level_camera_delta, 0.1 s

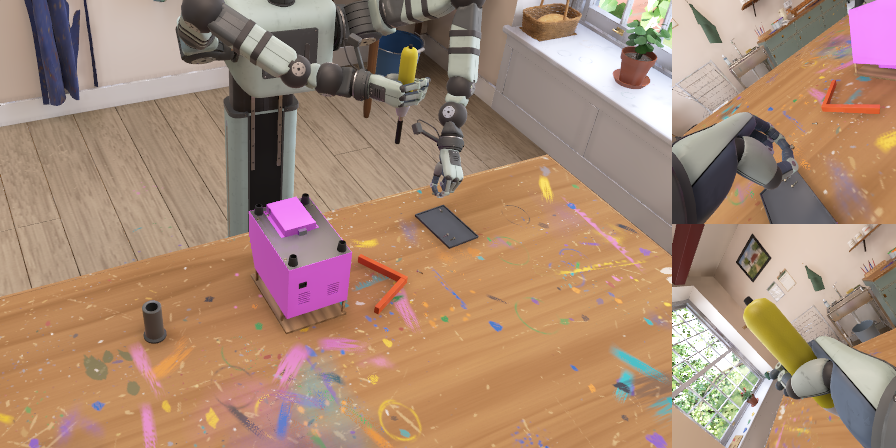R 234 735 1384, 93 -5 35, 35 -1 -94, 0, tips 12 46 97, 18 39 104, 4 34 101, -10 35 100. L 318 1089 1474, -31 94 -16, -35 5 94, 0, tips 15 -35 90, 16 -45 91, 6 -38 52, -8 -36 47. Base. Camera 1218, 4 63 78, 100 -7 0

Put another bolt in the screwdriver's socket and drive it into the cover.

R500499500500500500501t505518489i498483490m501498499r501498499 L496493493497498510500t500495498i501505497r500501501 B500500500
